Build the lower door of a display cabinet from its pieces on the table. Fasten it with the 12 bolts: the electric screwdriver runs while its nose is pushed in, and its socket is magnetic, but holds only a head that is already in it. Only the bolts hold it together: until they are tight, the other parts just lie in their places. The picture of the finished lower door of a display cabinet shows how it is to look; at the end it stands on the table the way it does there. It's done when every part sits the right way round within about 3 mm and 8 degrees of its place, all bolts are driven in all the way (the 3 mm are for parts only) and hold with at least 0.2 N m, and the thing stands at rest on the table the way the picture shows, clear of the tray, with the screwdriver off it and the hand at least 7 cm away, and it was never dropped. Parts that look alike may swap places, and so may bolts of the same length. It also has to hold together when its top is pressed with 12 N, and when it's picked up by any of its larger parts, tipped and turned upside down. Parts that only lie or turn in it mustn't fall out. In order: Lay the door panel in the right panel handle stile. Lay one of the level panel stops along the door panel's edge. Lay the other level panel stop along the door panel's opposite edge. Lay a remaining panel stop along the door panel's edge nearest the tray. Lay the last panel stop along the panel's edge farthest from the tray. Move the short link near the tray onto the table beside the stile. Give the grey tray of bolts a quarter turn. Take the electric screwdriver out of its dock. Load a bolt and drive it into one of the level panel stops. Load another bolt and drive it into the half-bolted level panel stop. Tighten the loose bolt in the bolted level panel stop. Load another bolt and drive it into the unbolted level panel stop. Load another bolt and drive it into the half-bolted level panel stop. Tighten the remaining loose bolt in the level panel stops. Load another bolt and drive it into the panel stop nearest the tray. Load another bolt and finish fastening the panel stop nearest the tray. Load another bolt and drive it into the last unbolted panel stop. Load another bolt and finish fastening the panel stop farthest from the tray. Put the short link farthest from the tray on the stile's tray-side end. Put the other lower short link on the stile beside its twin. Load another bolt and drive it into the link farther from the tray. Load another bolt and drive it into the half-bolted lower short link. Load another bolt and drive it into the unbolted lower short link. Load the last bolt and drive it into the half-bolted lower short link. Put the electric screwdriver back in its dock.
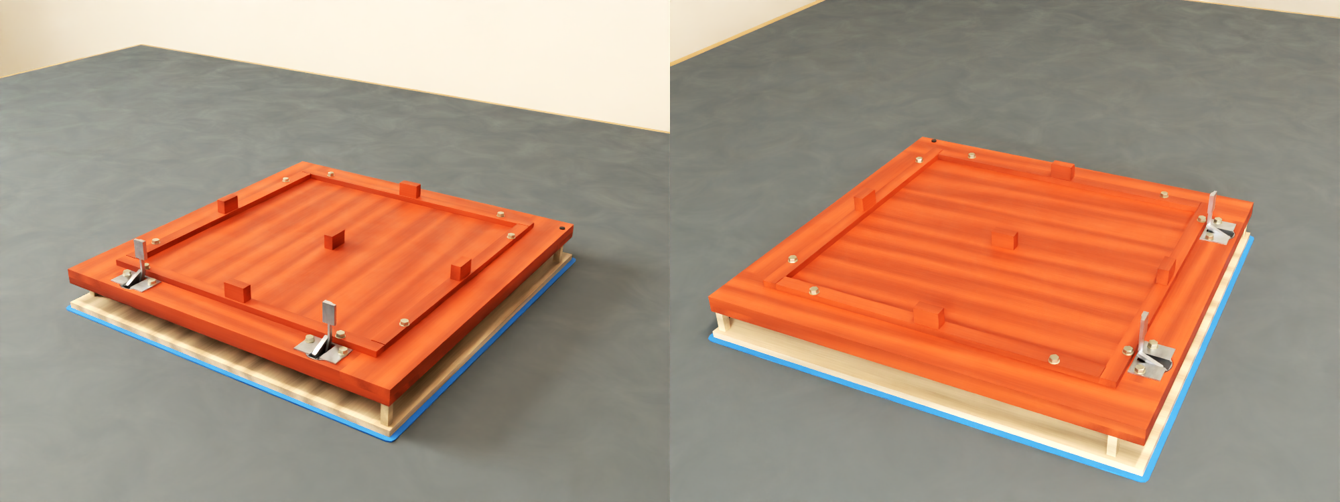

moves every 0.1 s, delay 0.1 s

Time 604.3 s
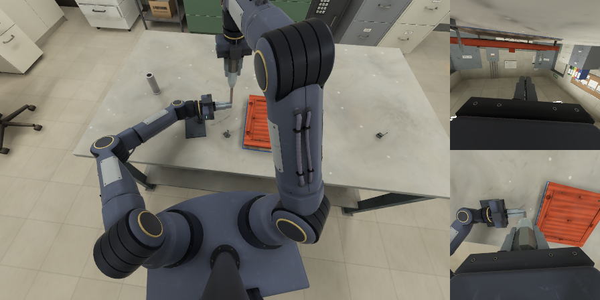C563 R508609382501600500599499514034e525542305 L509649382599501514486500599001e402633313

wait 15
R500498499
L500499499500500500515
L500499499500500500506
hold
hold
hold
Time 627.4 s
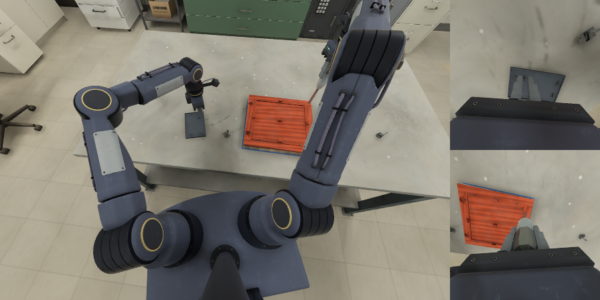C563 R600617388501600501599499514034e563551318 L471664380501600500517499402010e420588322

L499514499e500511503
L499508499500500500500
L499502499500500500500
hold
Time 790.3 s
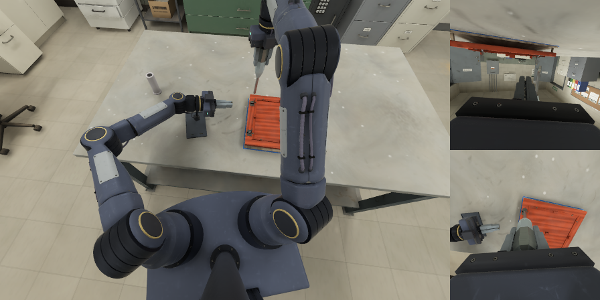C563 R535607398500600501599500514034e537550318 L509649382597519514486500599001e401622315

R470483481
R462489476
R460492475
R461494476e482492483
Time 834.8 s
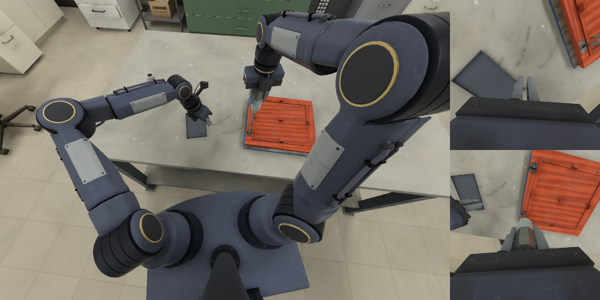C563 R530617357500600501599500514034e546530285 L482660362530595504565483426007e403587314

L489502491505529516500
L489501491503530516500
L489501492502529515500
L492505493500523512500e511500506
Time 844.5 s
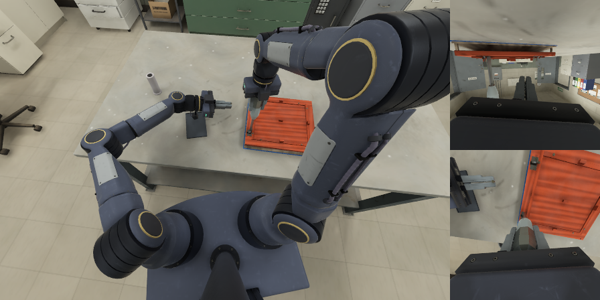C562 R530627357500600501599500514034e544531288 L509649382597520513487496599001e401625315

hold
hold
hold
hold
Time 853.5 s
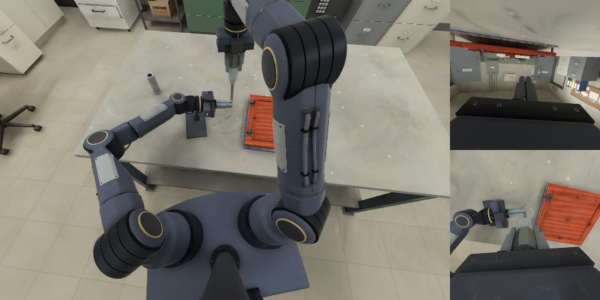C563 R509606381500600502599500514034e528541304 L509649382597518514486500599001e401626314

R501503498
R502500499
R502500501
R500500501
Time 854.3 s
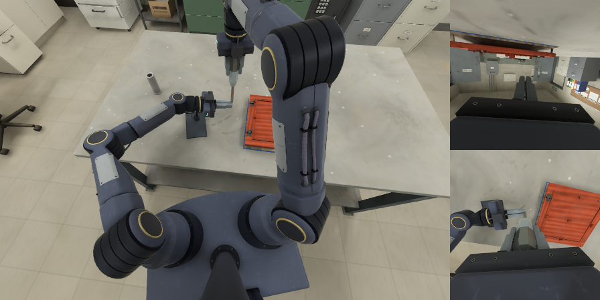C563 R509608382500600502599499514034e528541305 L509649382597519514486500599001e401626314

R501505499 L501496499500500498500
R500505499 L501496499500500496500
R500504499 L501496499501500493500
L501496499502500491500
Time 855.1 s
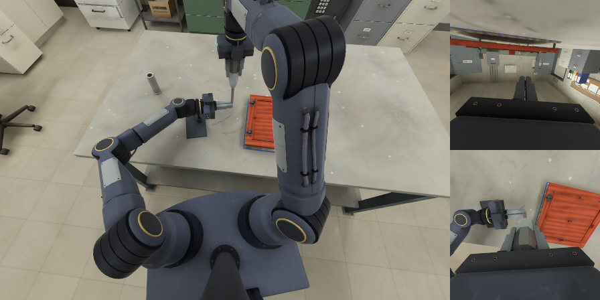C563 R509609382500600502599500514034e528541305 L510649382599503514486500599002e403638312

hold
R500500498
R501499499 L501498499
R501498499
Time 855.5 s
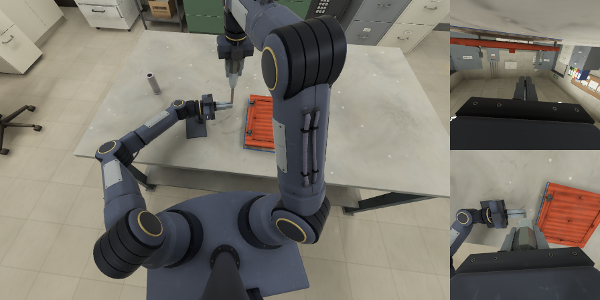C563 R509609381500600502599500514034e528541305 L510649382599502514486500599002e403638312

R501498499
R500498499
Re495503501
hold
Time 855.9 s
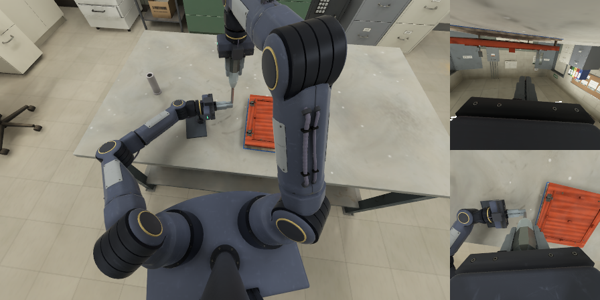C563 R509609382500600502599500514034e527541304 L510649382599501514486500599001e403638312

hold
hold
hold
hold
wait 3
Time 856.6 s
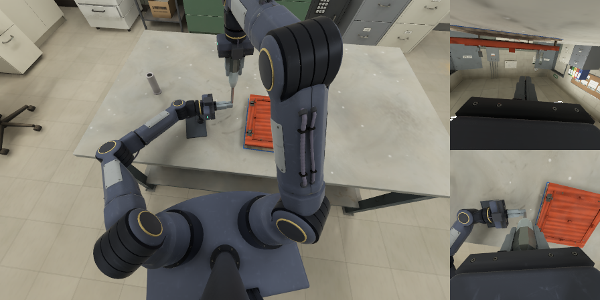C563 R509608382500600502599500514034e527541304 L510649382599501514486500599001e403638312

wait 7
L500499499500500500514
L500499499500500500510
hold
hold
hold
hold
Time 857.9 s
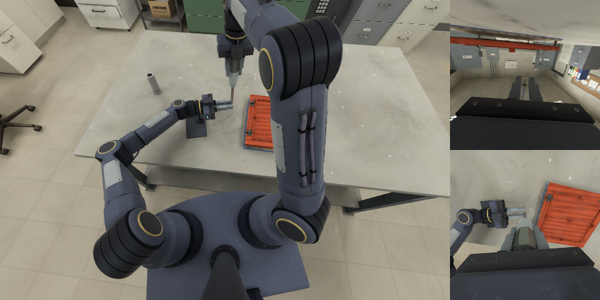C563 R509609382500600502599500514034e527541304 L510648382599501514486501599011e403638312

hold
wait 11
R501497498
R501494498
R501491499
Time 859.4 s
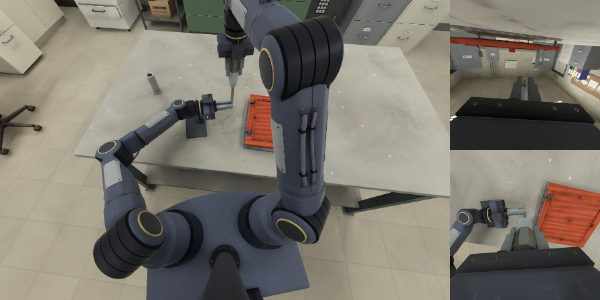C563 R509608381500600502599500514034e527541304 L510648382599501514486501599011e403638312

R501488499
R503488499
R508489500
R511491501
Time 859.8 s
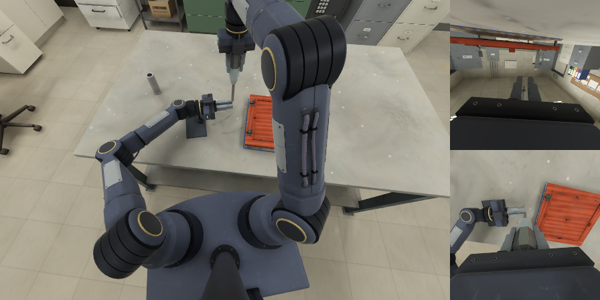C563 R511604382500600502599500514034e528541304 L510648382599501514486501599011e403638312

R511494500
R509497500
R506498499
hold
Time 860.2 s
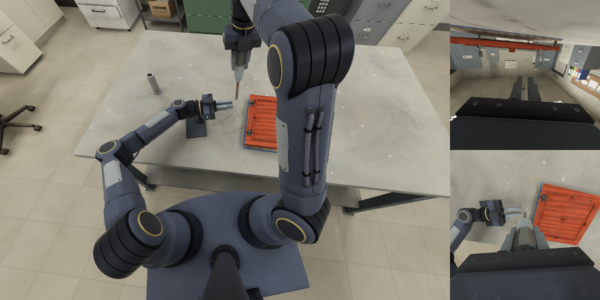C563 R515603382500600502599500514034e530540304 L510648382599501514486501599011e403638312

hold
hold
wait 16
R502499494 L495499498501500501500
R506500485 L486498495502500502500
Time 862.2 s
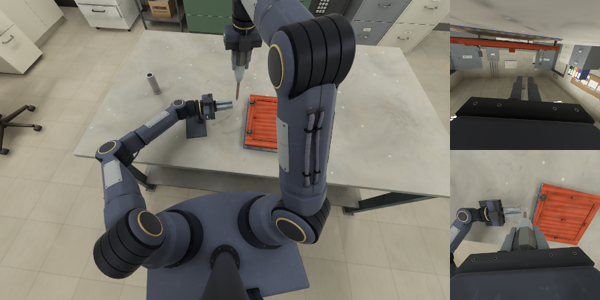C563 R515603381500600502599500514034e530540303 L509648381599501514486500599011e403638312

R512501474 L475493488506500507503e478486489
R516503465 L468487480511501515500
R518505459 L465483475514503520506
R520506457 L464483473516504522500
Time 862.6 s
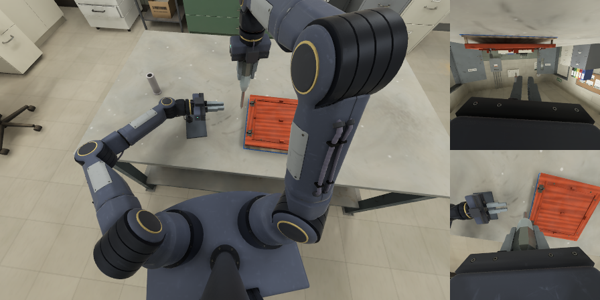C563 R522606366500600502599500514034e538532291 L494643373597522514491480598017e390625305

R519506458 L462482472516506523500e472442477
R517506462e526493472 L461481472516507523500
R513510471 L460481472515509523505
R508515484 L461482472514510522500
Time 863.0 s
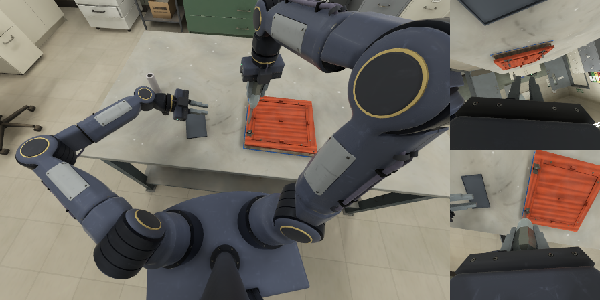C562 R528610352500600502599500514034e550528279 L477636361586550513512458590022e379600294

R504517493 L460480472514511522503
R502517496 L460480472513513523500
R501511498 L460480472511514522503e500460470
R501504499 L459479472511515522500
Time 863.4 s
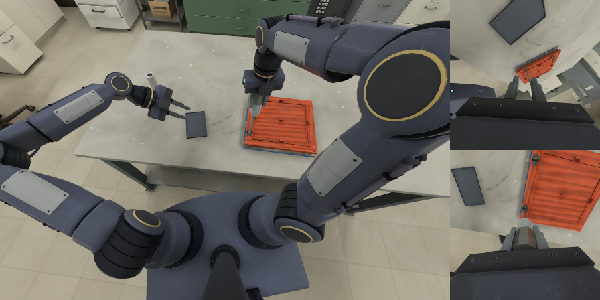C563 R529617351500600502599500514034e550529280 L459628349567574510542451576028e377579279

L458479472510516522503e503468470
L458478471508517522500
L458479471507518521500
L459479470506519521500e509476471
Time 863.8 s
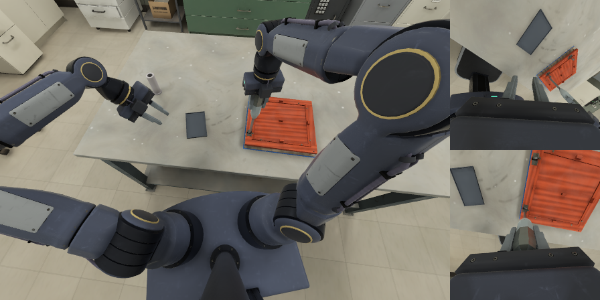C562 R529617351500600502599500514034e549529280 L443621339546589507570459559031e379565265

L458478470504519522505
L458478472502519521500e511481475
L460478473501519520503
L463478475500519519500e509487479
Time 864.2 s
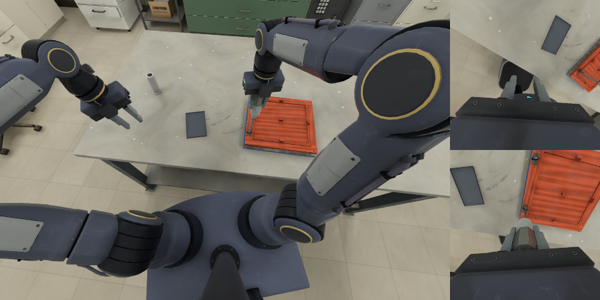C562 R529617351500600502599500514034e550529280 L422610325514599503594486531039e384556253

L470481479499516515500
L477486484499512511500
L486491490499507507500
L494495495
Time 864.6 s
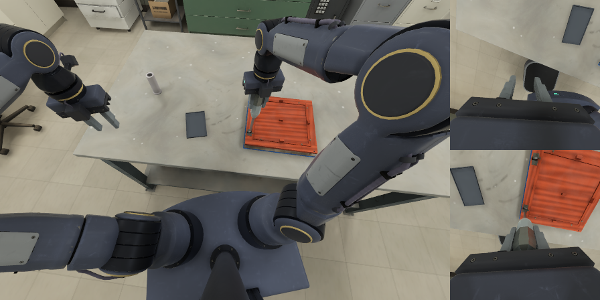C562 R529617351500600502599500514034e550529281 L414605320500600501599500516039e386553247

L499498498
hold
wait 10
R501499499
R501504497
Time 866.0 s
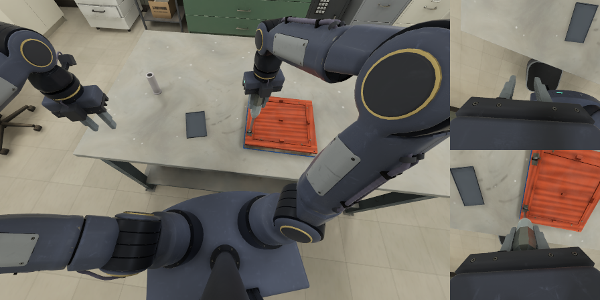C562 R529617351500600502599500514034e550529280 L414605320500600500599500516039e387553247

R501508496
R501509496
R501508497
R501505499
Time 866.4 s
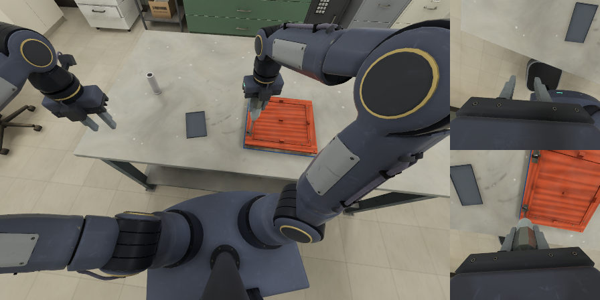C562 R529621350500600502599500514034e549529281 L414605320500600500599500516039e387553247

R501502499
R500500499
hold
R501499501
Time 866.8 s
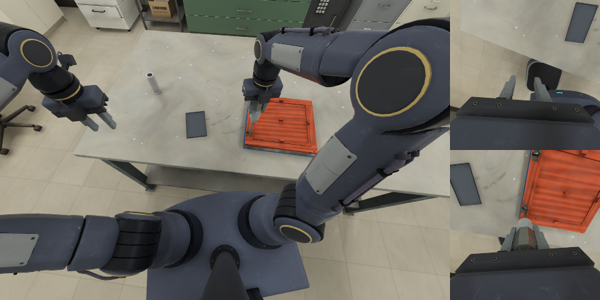C562 R529622350500600502599500514034e549529282 L414605320500600500599500516039e387553247

R501498502
R500498500
R499498498
R500499497
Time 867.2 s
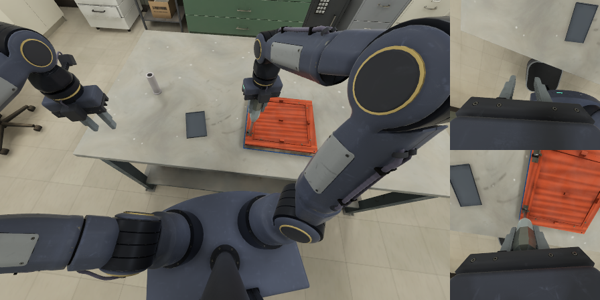C562 R529622350500600502599500514034e548529282 L414605320500600500599500516039e387553247

R501499496
R503499497
R504499499
R503499501
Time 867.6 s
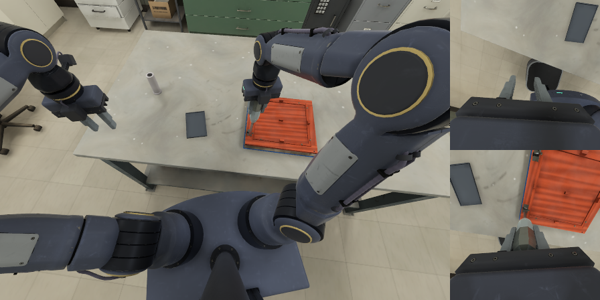C562 R529622350500600502599500514034e549529281 L414605320500600500599500516039e387553247

R501499502
R499499501
R498498500
R498498498501500500500
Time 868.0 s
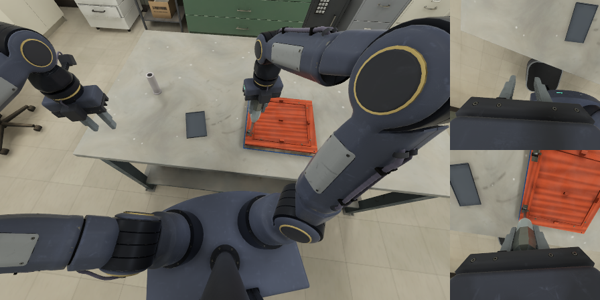C562 R529623350500600501599500514034e548529282 L414605320500600500599500516039e387553247

hold
R501500498
R502501499
hold
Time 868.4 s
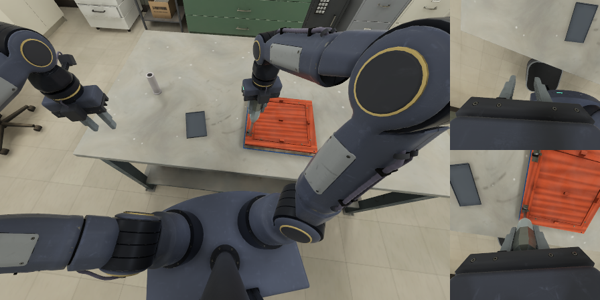C562 R529622350500600502599499514034e549529282 L414605320500600500599500516039e387553247

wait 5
R501499499
R501498499
R502498499
R503498499
R501499500
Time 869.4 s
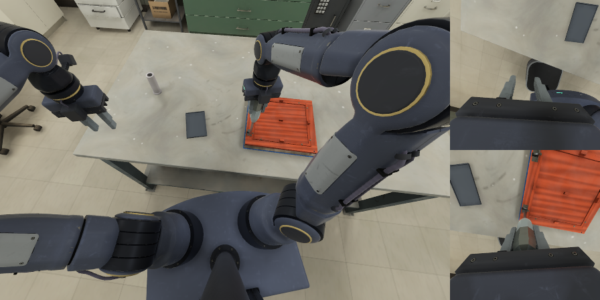C562 R530622350500600502599500514034e549529281 L414605320500600500599500516039e387553247

R499499501
R498499500
R499499498
R500499497
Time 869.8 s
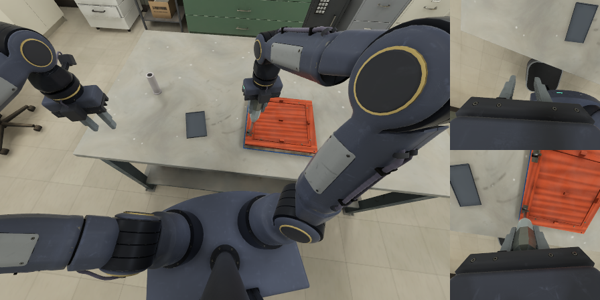C562 R529622350500600502599499514034e548529282 L414605320500600500599500516039e387553247

R501499497
R502499498
R503499499
R502499500
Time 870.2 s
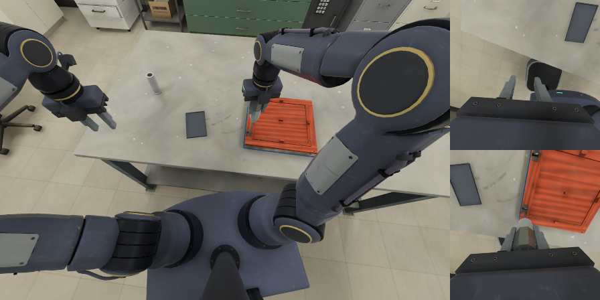C562 R529622350500600502599500514034e549529281 L414605320500600500599500516039e387553247

R501499501
hold
R499499500
R500499499
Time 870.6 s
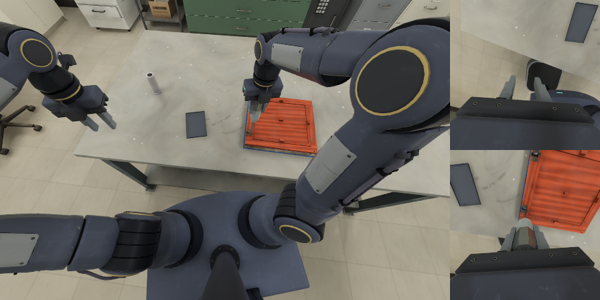C562 R530623350500600502599500514034e548529282 L414605320500600500599500516039e387553247

R500499499
R501499498
hold
hold
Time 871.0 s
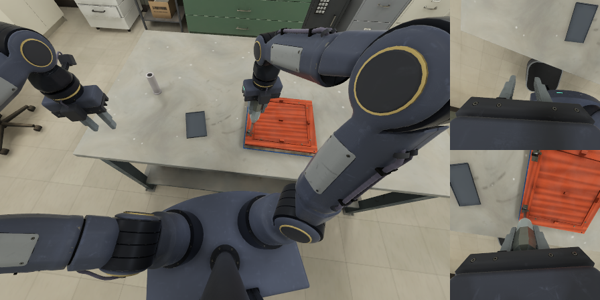C562 R530623350500600502599499514034e549529282 L414605320500600500599500516039e387553247

hold
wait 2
R500500499
R500501500
R500502500
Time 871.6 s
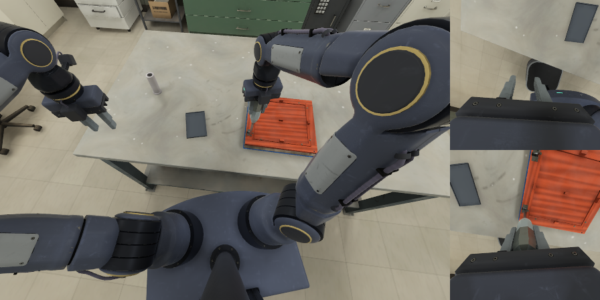C562 R529623350500600502599499514034e548529282 L413605320500600500599500516039e387553247

R500502499
R500503499
R501503499
R501504500
